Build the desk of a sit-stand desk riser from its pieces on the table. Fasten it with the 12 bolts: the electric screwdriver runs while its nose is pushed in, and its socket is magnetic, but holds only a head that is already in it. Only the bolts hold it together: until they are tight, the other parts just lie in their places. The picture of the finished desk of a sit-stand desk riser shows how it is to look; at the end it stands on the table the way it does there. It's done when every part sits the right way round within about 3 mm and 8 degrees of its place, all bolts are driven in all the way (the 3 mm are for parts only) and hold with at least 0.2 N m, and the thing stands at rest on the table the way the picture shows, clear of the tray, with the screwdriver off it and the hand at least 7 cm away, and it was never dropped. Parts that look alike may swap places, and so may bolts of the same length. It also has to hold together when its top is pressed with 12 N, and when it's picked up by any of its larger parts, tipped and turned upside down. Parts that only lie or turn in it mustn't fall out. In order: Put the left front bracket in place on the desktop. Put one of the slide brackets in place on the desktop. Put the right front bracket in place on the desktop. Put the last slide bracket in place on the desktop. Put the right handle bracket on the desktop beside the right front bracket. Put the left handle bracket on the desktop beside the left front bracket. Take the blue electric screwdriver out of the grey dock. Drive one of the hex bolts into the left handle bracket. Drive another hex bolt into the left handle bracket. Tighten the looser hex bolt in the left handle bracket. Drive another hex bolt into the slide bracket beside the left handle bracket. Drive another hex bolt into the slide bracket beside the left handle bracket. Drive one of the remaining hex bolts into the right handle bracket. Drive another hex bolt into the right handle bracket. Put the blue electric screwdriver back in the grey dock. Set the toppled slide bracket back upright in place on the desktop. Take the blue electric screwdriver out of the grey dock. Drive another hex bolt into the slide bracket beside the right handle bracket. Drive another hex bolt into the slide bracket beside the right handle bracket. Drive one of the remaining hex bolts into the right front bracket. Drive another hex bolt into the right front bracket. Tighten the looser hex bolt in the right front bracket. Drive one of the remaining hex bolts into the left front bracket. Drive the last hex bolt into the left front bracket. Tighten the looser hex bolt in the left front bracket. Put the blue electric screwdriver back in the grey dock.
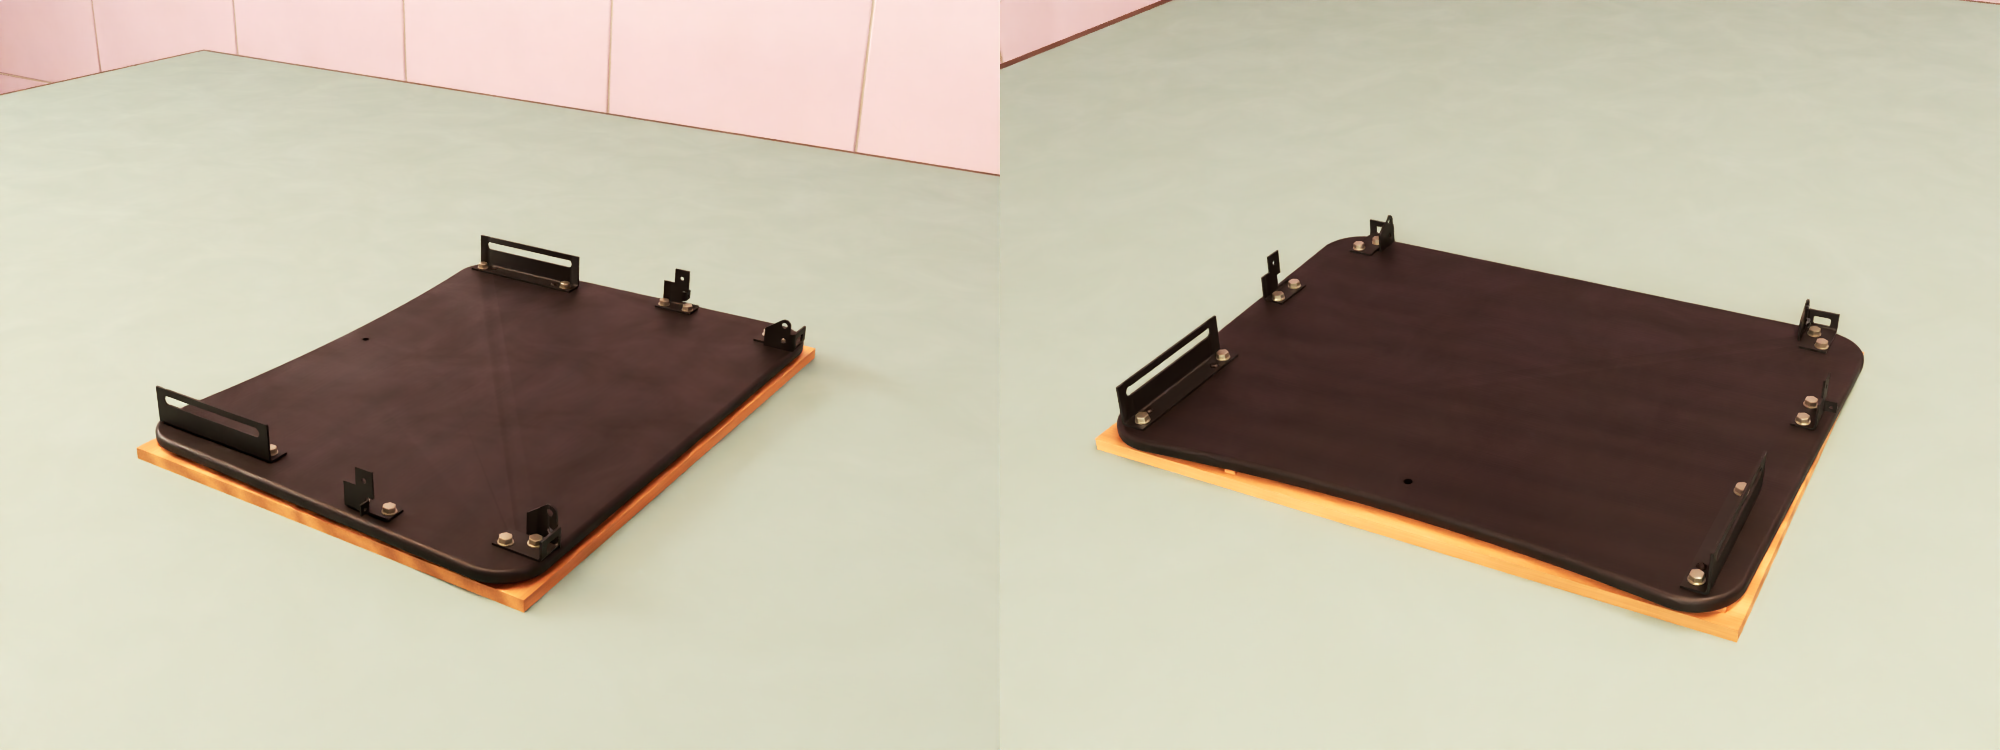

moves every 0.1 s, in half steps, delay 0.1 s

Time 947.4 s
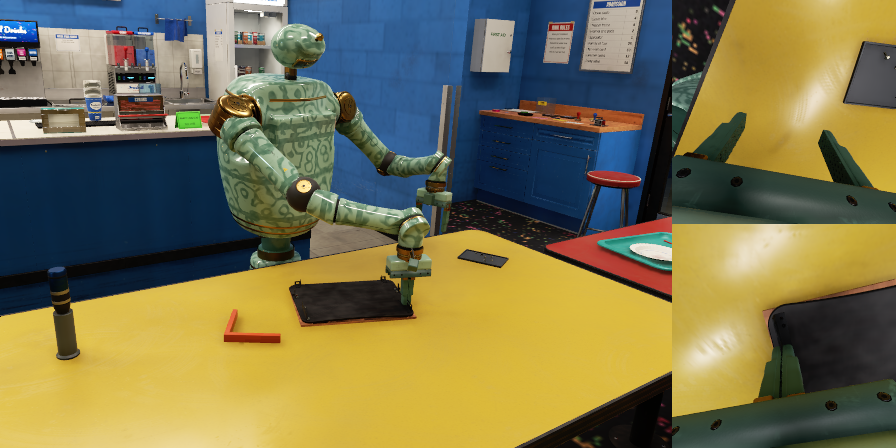C518 R554661583500600499402500481000e483590597 L585642698496600495580500440087e552600762

hold
hold
hold
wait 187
R500502500500500500514
R500502500500500500508
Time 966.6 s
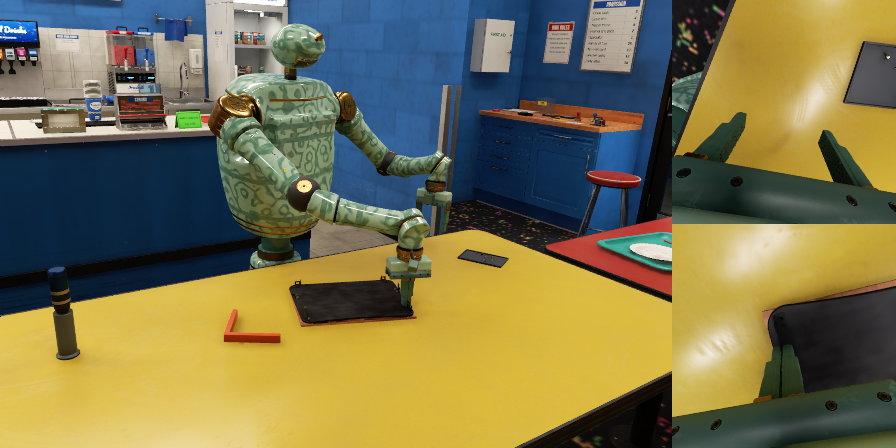C518 R554661583500600499402500481000e484590597 L585642698496600495580500440087e552600762

R500500500
hold
hold
R496500499
R494500500
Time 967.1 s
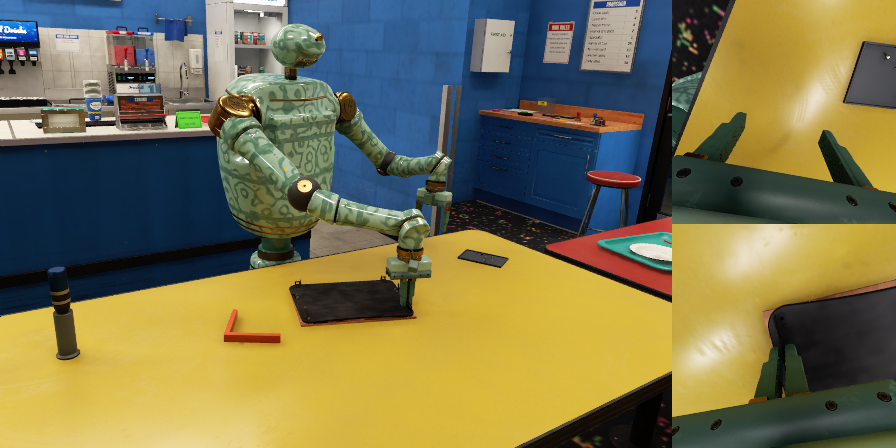C518 R554662583500600499402500481006e484590598 L585642698496600495580500440087e552600762

hold
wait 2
R500498500
hold
hold
R502496501
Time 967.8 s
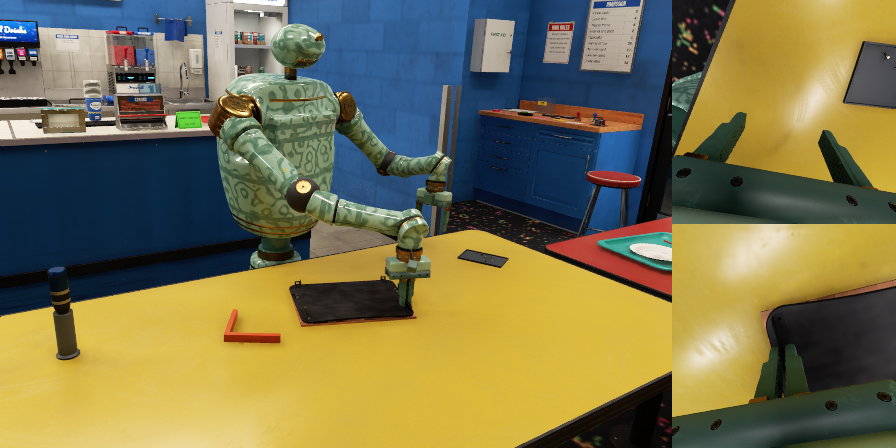C518 R553662583500600499402500481006e483591597 L585642698496600495580500440087e552600762

R502490501
R500482500
R500472500
R498460501
R498456501
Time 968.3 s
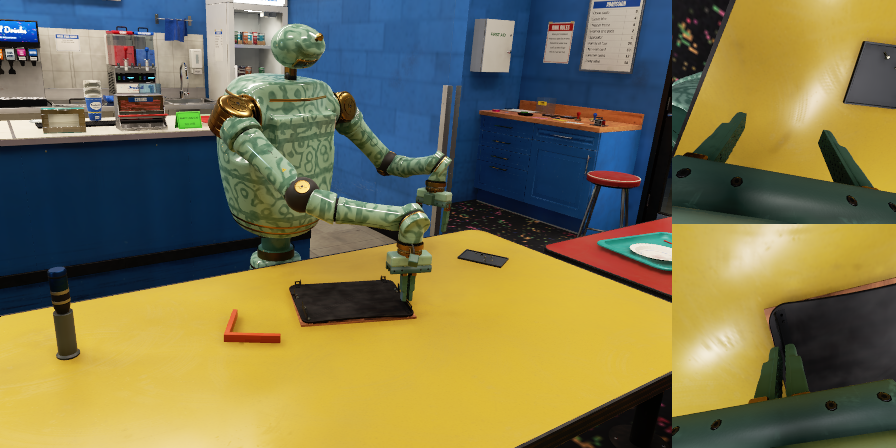C518 R554657583500600499402500481006e483590596 L585642698496600495580500440087e552600762

R498466501
R500478500
R500488500
hold
hold
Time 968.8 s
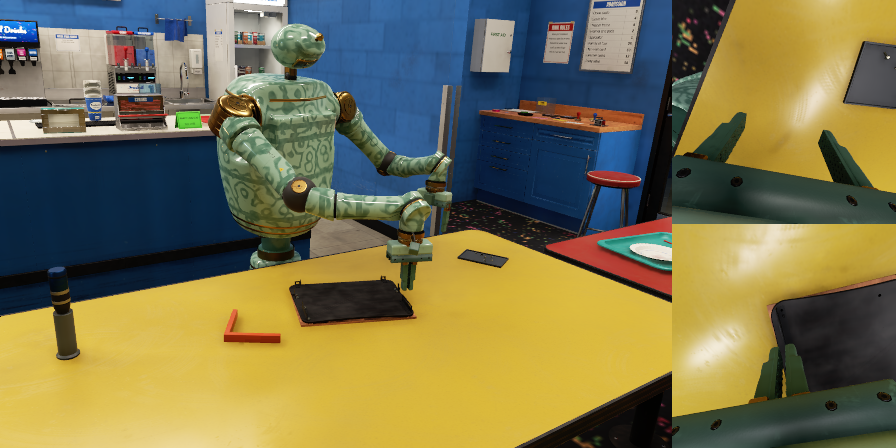C518 R554650583500600499402500481006e481590593 L585642698496600495580500440087e552600762

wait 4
B500499497
B499497487
B498493471
B498489455
B497487443
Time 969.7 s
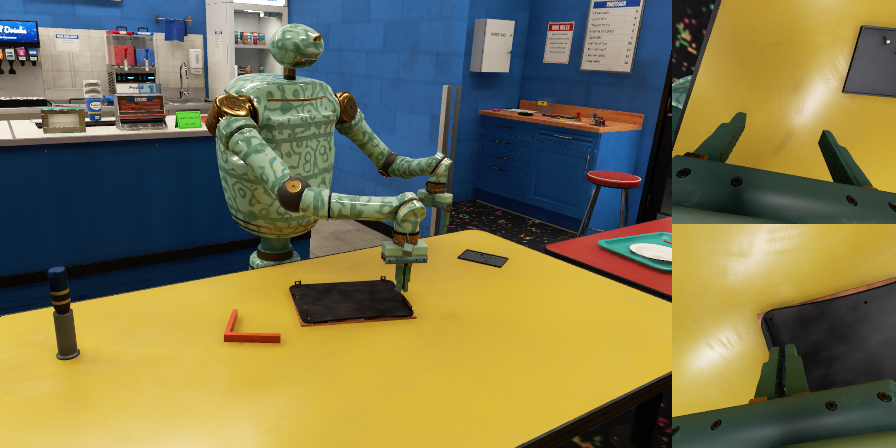C518 R548650579500600498401499485006e476589591 L584643692496600495577500436087e554600757

B496485437
B496484435
B496485439
B497487447
B498491461
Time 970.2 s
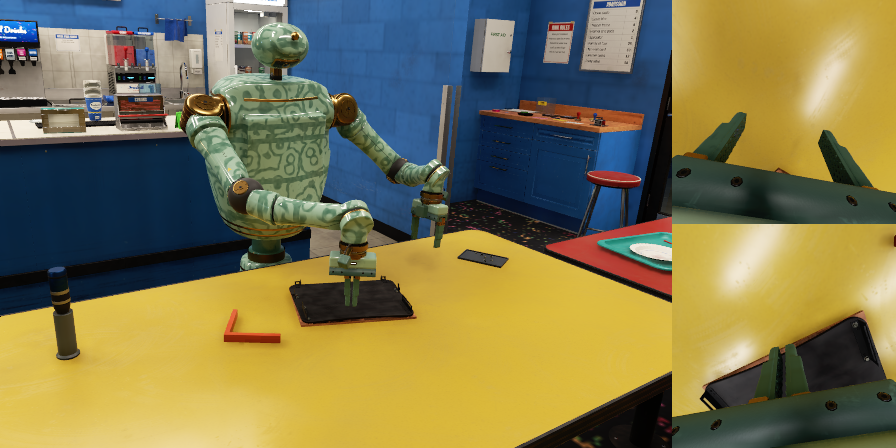C518 R512650555500600499400500508006e445590585 L574642657495600497560500420087e559600728

B499495477
hold
hold
hold
hold
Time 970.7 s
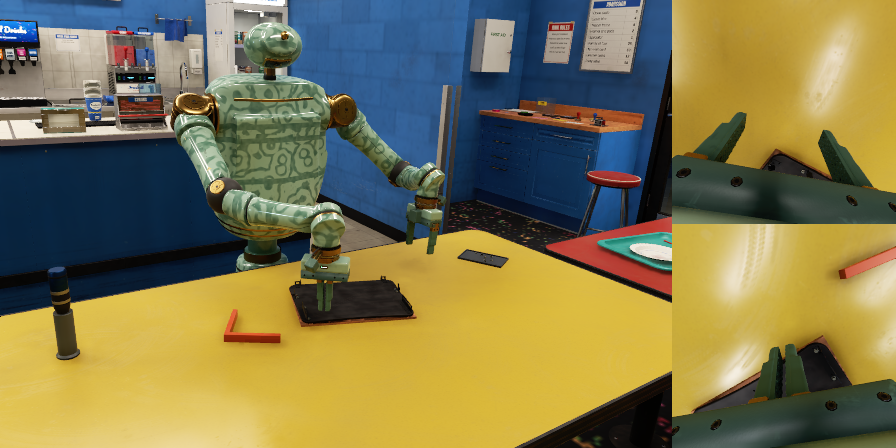C518 R499650550500600499401500516006e435590584 L569642646495600497554500416087e560600718

hold
hold
hold
hold
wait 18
R500490500
